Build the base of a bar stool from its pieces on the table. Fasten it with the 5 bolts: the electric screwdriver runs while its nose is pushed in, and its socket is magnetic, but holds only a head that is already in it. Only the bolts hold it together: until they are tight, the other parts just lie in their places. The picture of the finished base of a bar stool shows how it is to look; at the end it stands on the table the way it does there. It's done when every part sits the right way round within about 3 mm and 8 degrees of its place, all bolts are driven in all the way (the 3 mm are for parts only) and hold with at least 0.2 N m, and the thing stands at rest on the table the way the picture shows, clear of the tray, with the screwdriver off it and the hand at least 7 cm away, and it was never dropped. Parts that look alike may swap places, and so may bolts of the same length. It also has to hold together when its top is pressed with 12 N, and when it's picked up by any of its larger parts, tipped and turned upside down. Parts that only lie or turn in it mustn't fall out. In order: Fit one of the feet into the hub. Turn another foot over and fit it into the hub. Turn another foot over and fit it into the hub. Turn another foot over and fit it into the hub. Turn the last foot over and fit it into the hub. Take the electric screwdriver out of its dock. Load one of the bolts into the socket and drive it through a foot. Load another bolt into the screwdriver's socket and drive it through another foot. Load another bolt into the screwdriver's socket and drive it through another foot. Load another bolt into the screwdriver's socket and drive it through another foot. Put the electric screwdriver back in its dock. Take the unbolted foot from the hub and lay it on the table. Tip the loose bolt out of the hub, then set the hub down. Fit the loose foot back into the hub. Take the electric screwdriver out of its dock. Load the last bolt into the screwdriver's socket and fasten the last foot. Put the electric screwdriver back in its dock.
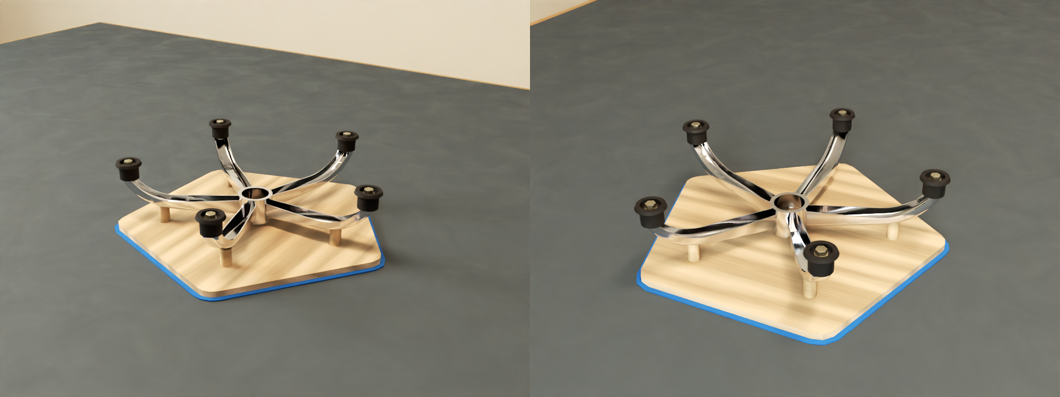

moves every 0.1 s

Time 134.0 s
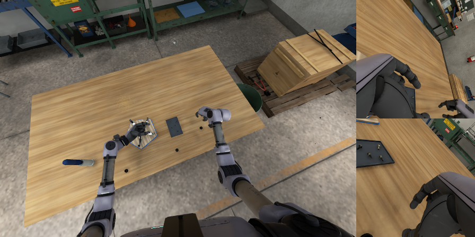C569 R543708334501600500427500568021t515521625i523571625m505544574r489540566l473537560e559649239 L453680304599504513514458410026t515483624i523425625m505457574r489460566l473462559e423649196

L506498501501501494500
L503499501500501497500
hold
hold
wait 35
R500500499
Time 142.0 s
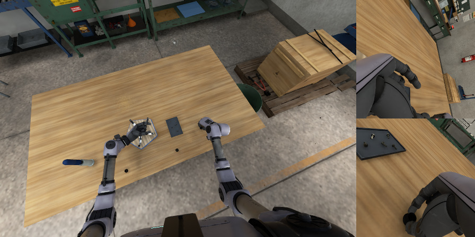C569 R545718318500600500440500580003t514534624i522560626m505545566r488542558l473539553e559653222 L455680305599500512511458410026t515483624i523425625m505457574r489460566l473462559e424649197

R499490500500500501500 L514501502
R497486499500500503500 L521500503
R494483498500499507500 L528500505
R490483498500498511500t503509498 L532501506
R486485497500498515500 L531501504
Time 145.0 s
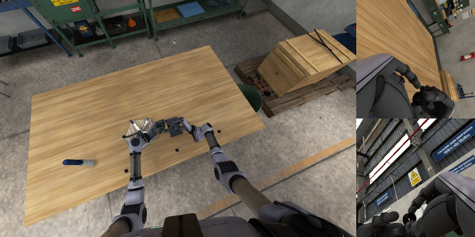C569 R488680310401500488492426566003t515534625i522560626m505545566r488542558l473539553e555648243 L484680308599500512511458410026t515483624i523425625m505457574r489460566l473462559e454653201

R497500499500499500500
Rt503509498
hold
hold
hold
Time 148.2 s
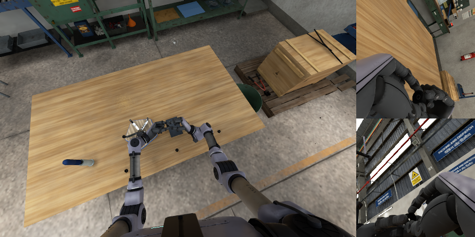C569 R487680309401500487491426566003t515534625i522560626m505545566r488542558l473539553e554648244 L484680308599500512511458410003t515466624i522439625m505457570r489460562l473462556e453653200

Lm500500497l500499498
Lt501495499m500500497r500499498
Rt501507498i499494498 Lr500499498l500499498
R500500501t501502500i500498500 Lm500499498
Rt500499500i500501500 Lr500499499l500499499
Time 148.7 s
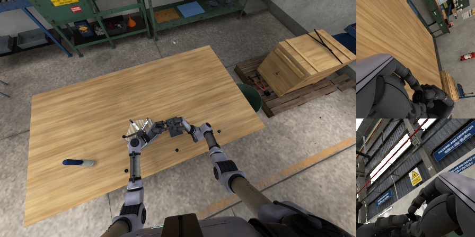C569 R487680309401500487491426566004t515533625i522561626m505545566r488542558l473539553e554648244 L484680308599500512511458410003t515466624i522439625m505456566r488459558l473461553e453653200

hold
Rt500499500i500501500
Ri500501500
Rt500497500i500503500
Rt500494500i500506500m500499503r500499502l500499502
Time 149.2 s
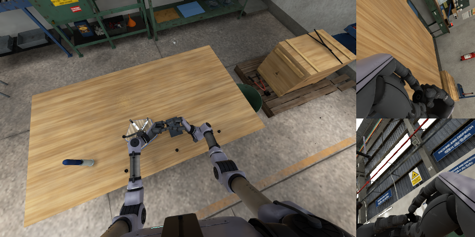C569 R487680310401500487491426566008t515531625i522564626m505545566r488542558l473539553e554648244 L483680308599500512511458410004t515466624i522439625m505456565r488458558l472461553e453653200

Rt501491500i501508500m500499505r500499505l500499504
Rt500492499m500500506r500499505l500499505
Ri500504499m500500505r500499505
Rl500500503
Rt500499500m500500502r500500502
Rm500500501
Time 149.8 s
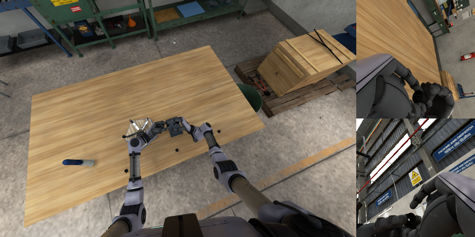C569 R487680310401500487491426566021t515521624i523572625m505544574r489540566l473538559e554648244 L483680308599500512511458410004t515466624i522439625m505456565r488458558l472461553e453653200

hold
hold
hold
Lt502495499
hold
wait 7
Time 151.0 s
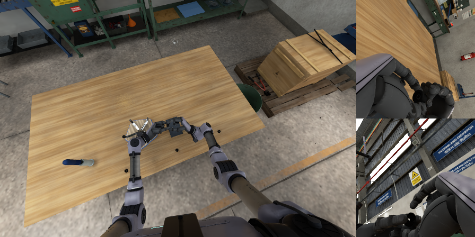C569 R487680310401500487491426566021t515521624i523572625m505544574r489540566l473538559e554648244 L483680308599500512511458410004t516466624i522438625m505456565r488458558l472461553e453653200

Lt500495499
hold
hold
Lt501495498
R502500500 L499500500
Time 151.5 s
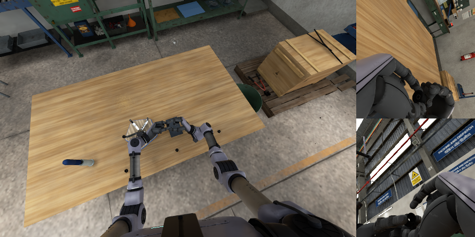C569 R487680310401500487491426566021t515521624i523572625m505544574r489540566l473538559e554648244 L483680308599500512511458410003t515466624i522438625m505456565r488458558l472461553e453653200

R505499501 L496500499
R510499502 L492500499501501501500
R515500502500501499500 L488501498502502503500
R520502502499502497500 L486502498504505505500t502495499
R525504502498503494500 L485503495506507508500
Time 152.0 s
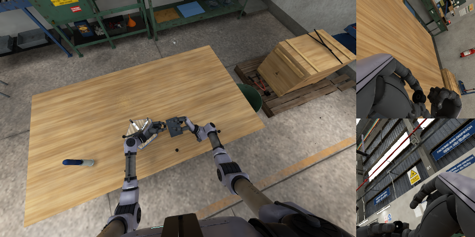C569 R495680311401503489490427567021t515521624i523572625m505544574r489540566l473538559e558649242 L478681307600505507509462408003t515466624i522438625m505456565r488458558l472461553e448653200

R528505503497504490500 L485503494508509510500
R529506503496505488500 L486503494509510511500
R529507503496506487500 L485503495509511512500
R530507504496507486500 L484504495509511512500t501495499
R530507503496507486500 L484504494509510512500
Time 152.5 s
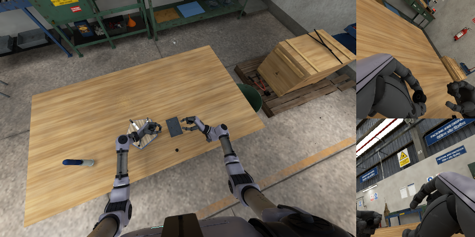C569 R510684313403526498481435573021t515521624i523572625m505544574r489540566l473538559e571651229 L470684303596526492497478402004t516466624i522438625m505456565r488458558l472461553e438652203

R530508502495506486500 L485503493509510512500
R531507502495506485500 L486502493509511512500
R531506504496507485500 L485502493509511512500
R530506505496507486500 L485503493509510512500
R528507505496506486500 L486504493509510512500
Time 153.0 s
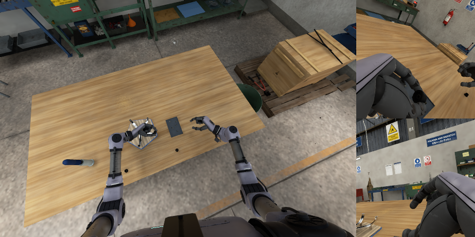C569 R527689315414550505474448581021t515521624i523572625m505544574r489540566l473538559e582650220 L461686299585549481482493402003t516466624i522438625m505456565r488458558l472461553e431651205

R528508505496506485500 L486504494509511512500
R527509504496506485500 L486505495509511512500
R527509503496507486500 L485505494509510512500
R528509503496507486500 L485504493509510512500
R529509503495506485500 L485504493508511512500
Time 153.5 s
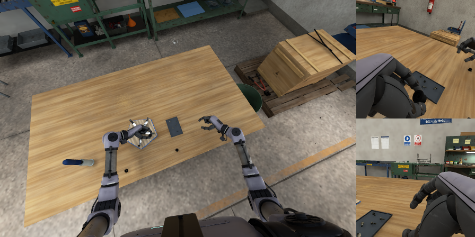C569 R543694317431572509472461588021t515521624i523572625m505544574r489540566l473538559e588648215 L453689295568569476464503407003t516466624i522438625m505456565r488458558l472461553e427650205

R529510504495506485500 L486504494508511512500
R528509505496507485500 L486503495509511512500
R528509504496507485500 L487503493509511512500
R528509503495506485500 L487504493509510512500
R528509504495506485500 L487505492509510512500
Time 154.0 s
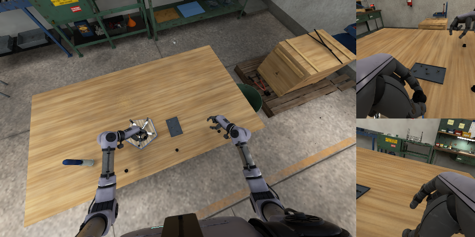C569 R559700319453588509474477594021t515521624i523572625m505544574r489540566l473538559e590647213 L445692292546586478446508416003t516466624i522438625m505456565r488458558l472461553e424650205

R528508505496506484500 L487505492509511512500
R527509504496506485500 L487505491509511512500
R527510504495506485500 L487505491509510512500
R529510504495506485500 L488505492509510512500
R529509506496506485500 L488505493509511512500
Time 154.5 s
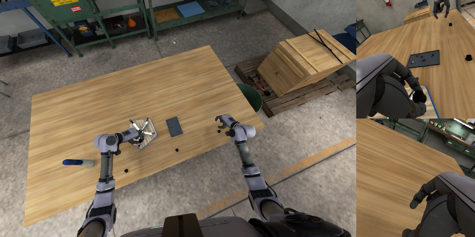C569 R575704322479598505480490597021t515521624i523572625m505544574r489540566l473538559e589648215 L437695288522597487429507430003t516466624i522438625m505456565r488458558l472461553e423649200

R528509507496506485500 L487505492508511512500
R525509506496506486500 L486506491508510512500
R521508505496505488500 L487507492508509511500
R514506503497503492500 L490509494507508508500
R509504502498502495500 L492509496505506506500t500495499
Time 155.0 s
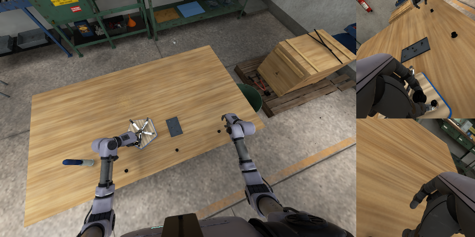C569 R586708324498600500487499599021t515521624i523572625m505544574r489540566l473538559e586648220 L430699285503600499418502443003t516466624i522438625m505456565r488458558l472461553e423649195

L495508497502503504500
L498506499
L500503501t501495498i499505499
hold
hold
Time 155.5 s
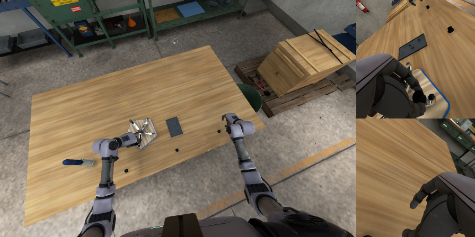C569 R587708324500600500488500599021t515521624i523572625m505544574r489540566l473538559e586649220 L429701284501600500417500445003t515465624i522438625m505456565r488458558l472461553e424649195

hold
Lt502495499
hold
hold
Lt501495499
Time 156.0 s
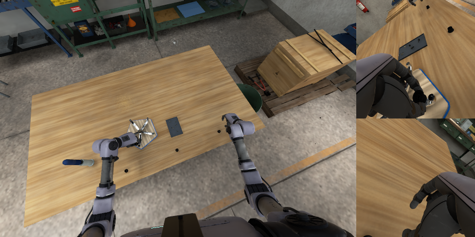C569 R587708324500600500488500599021t515521624i523572625m505544574r489540566l473538559e586649220 L429701284501600500417500445003t515466624i522438625m505456565r488458558l472461553e424649195

hold
hold
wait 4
L500500500501500500500
L502503498503500499500
L505506496505500498500i500506498
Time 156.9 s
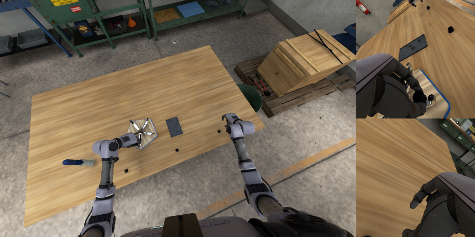C569 R587708324500600500488500599021t515521624i523572625m505544574r489540566l473538559e586649220 L430702284502600503417503445003t515466624i522438625m505456565r488458558l472461553e424649194

L507508494506500498500
L506509494506500498500
L504508496505500498500
L501506499
L500504500
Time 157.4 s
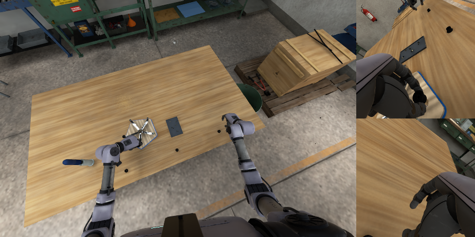C569 R587708324500600500488500599021t515521624i523572625m505544574r489540566l473538559e586649220 L432706282504599510417509445003t515466624i522439625m505456565r488458558l472461553e424649189

hold
hold
L499501500
L498501500
hold
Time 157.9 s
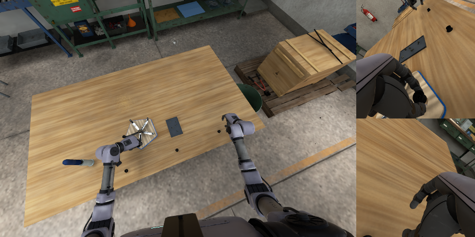C569 R587708324500600500488500599021t515521624i523572625m505544574r489540566l473538559e586649220 L432706282504599510417509445003t515466624i522439625m505456565r488458558l472461553e424649189

L500501500
hold
L501501500
hold
hold
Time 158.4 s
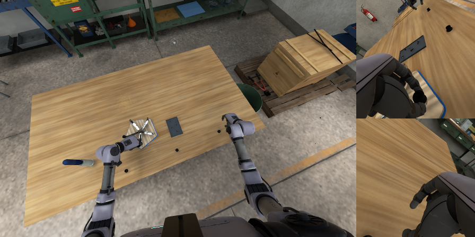C569 R587708324500600500488500599021t515521624i523572625m505544574r489540566l473538559e586649220 L432706282504599510417509445003t515466624i522439625m505456565r488458558l472461553e424649189

hold
hold
hold
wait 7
L500501500
L500503500
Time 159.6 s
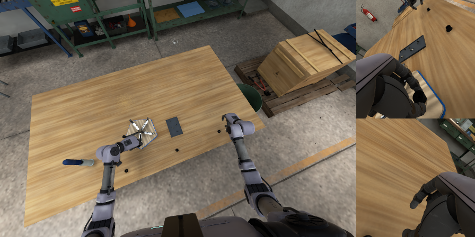C569 R587708324500600500488500599021t515521624i523572625m505544574r489540566l473538559e586649220 L432707282504599510417509445003t515466624i522439625m505456565r488458558l472461553e424649189

L501505501
L501505501
L501504500t501495499i499504499
L501503500t501498500i500501500
Lt501500500i500499500
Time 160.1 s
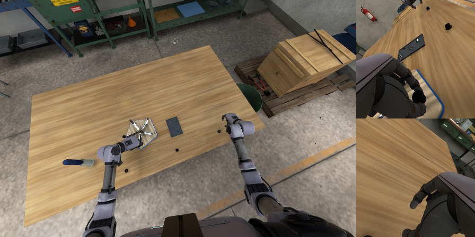C569 R587708324500600500488500599021t515521624i523572625m505544574r489540566l473538559e586649220 L432709283504599510417509445004t515467625i522439625m505456565r488458558l472461553e425649189

Lt500501500
Li500499500
Lt500501500i500498500
L500500500t500502499i500497500
Lt501508499i501493500m500500502r500501502l500501502
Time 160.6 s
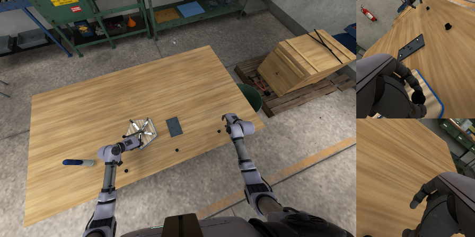C569 R587708324500600500488500599021t515521624i523572625m505544574r489540566l473538559e586649220 L432709283504599510417509445007t515469624i522437625m505456565r488458558l472461553e425649189

Lt501511500i501491501m500501505r500501505l500501504
Lt500508500i501494500m500500506r500501505l500501504
Li500497500m500500505r500501505l500501504
Lm500500504
hold
Lr500500501l500500501
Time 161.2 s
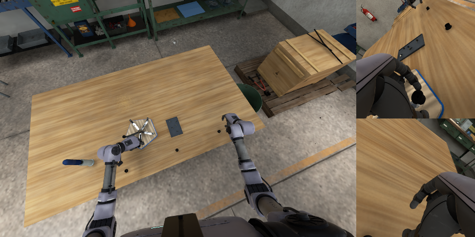C569 R587708324500600500488500599021t515521624i523572625m505544574r489540566l473538559e586649220 L432709283504599510417509445021t515479624i523428625m505456574r489460566l473462559e425649189

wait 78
R500501499
R497502494500497500500
R494503488500494500500
R489505480500489500500
R485507474500485500500
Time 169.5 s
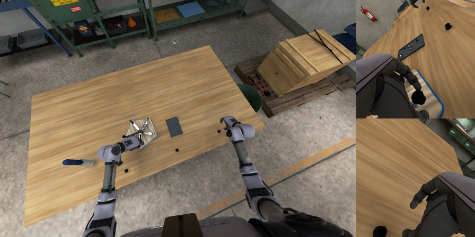C569 R584710318500600500476500597021t515521624i523572625m505544574r489540566l473538559e587649216 L432709283504599510417509445021t515479624i523428625m505456574r489460566l473462559e425649189

R485511474500485500500
R488514479500488500500
R493516489
R498517496500498501500
R500513500
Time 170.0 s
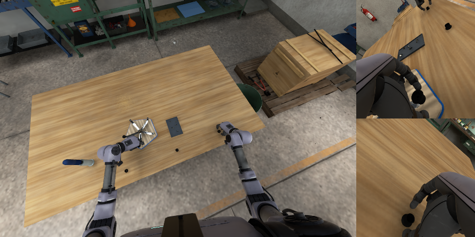C569 R579718311500600500462500593021t515521624i523572625m505544574r489540566l473538559e586649211 L432709283504599510417509445021t515479624i523428625m505456574r489460566l473462559e425649189

R500507500
R500503500
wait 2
Rt500502500i500499500
Rt500505500i500496500
hold
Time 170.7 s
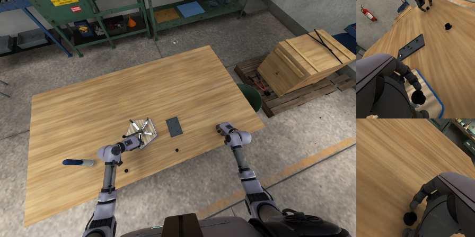C569 R579719311500600500463500593019t515523624i523570625m505544574r489540566l473538559e585649211 L432709283504599510417509445021t515479624i523428625m505456574r489460566l473462559e425649189

Rt500504500i500496500
Rt500503500i500496500
Rt500503500i500496500
Rt500503500i500496500
Rt500504500i500496500
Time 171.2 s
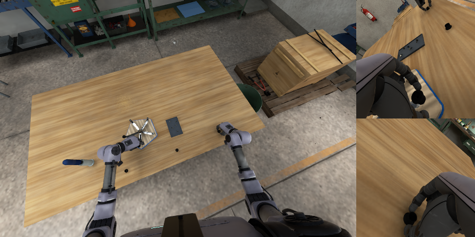C569 R579719311500600500463500593010t515529624i522564625m505544574r489540566l473538559e585649211 L432709283504599510417509445021t515479624i523428625m505456574r489460566l473462559e425649189

Rt500504500i500496500
Rt500504500i500496500
Rt500504500i500496500
Rt500501500i500498500
Rt501505498i500495498m500500498r500500498l500500498
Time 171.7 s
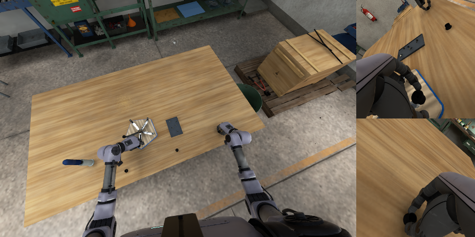C569 R579719311500600500463500593005t515532625i522560626m505544574r489540566l473538559e585649211 L432709283504599510417509445021t515479624i523428625m505456574r489460566l473462559e425649189

Ri500494498m500500497r500500497
Rt501508498i500493498m500500497r500500497l500500497
Rm500500497r500500497
Rm500500497r500500497l500500498
Rm500500497l500500498
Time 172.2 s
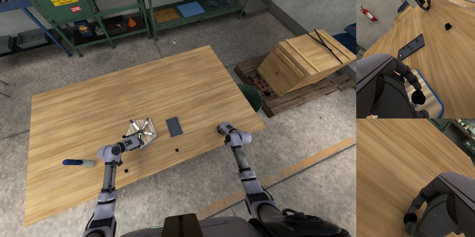C569 R579719311500600500463500593004t514533624i522560626m505544569r489540561l473538556e585649211 L432709283504599510417509445021t515479624i523428625m505456574r489460566l473462559e425649189

Rm500500497r500501498l500500498
Rm500500497r500501498l500501498
hold
Rr500501499l500501499
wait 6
R500499500 L500499500
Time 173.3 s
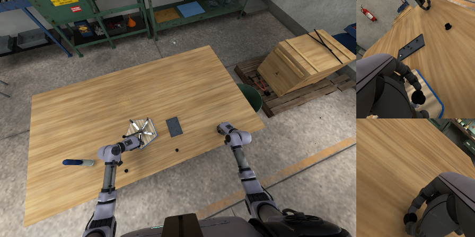C569 R579719311500600500463500593004t514533624i522560626m505544565r488542558l472539553e585649211 L432709283504599510417509445021t515479624i523428625m505456574r489460566l473462559e425649189

R500498501 L499497500
R500495501 L499492500
R499490501t502506499i499493498 L500486500499499500500
R496486500500499502500 L503482502497498498500
R492485500501498505500 L505480505495496494500
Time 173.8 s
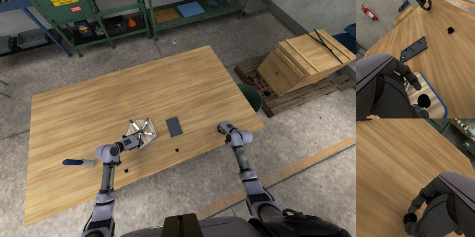C569 R579715311499600500462499593004t515533624i522560626m505544565r488542558l472539553e587649210 L433704283505600508418509444021t515479624i523428625m505456574r489460566l473462559e424649189

R486486500501498508500 L507480507494494491500t500504500i500496500
R479487500501497511500 L509480508492492490500
R476488500502496513500t501507498 L511482508490491488500
R477488500503496514500 L511484509490490487500
R477488500503496515500 L510485509490490487500
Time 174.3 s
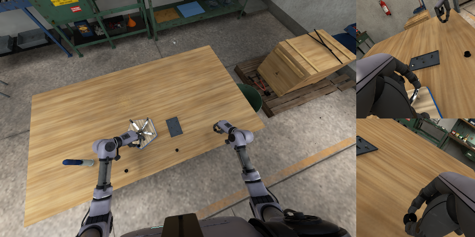C569 R568708311480598503458488590004t515533624i522560626m505544565r488542558l472539553e589648209 L438694286524597496429514431026t515482624i523425625m505456574r489460566l473462559e421648194

R475489499502496515500 L510485508490490487500
R475490500502496514500 L510485508490490487500
R475490500502496514500 L511486508490490487500
R475491500502496515500 L511487509490490487500
R475491500502496515500 L511489509490490487500
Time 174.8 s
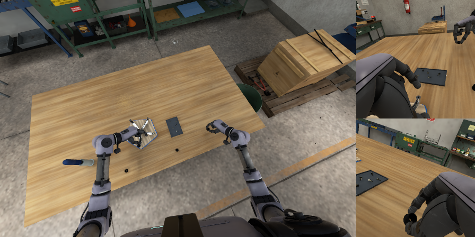C569 R554702311455589505457474586004t514533624i522560626m505544565r488542558l472539553e590647210 L445686290548587485447514416027t515482624i523425625m505456574r489460566l473462559e420648199

R475492500502496514500t502507498 L510490508490490488500
R474493499502496515500 L511490507490490487500
R473492500502496515500 L511492507490490487500
R473490500502496514500 L511493508490490487500
R473489501503496514500 L511494508490490488500
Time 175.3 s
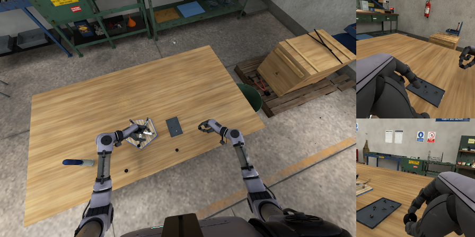C569 R539697311433575504459459582004t515533624i522560626m505544565r488542558l472539553e587648213 L451680294569570481466508406027t515482624i523425625m505456574r489460566l473462559e421649201

R476490500502496514500 L511496507490490488500
R476490500502495514500 L512498507490490487500
R475491500502496514500 L512499508491490487500
R473492500502496515500 L512499509491490488500
R474492499502496515500 L513500508490490488500
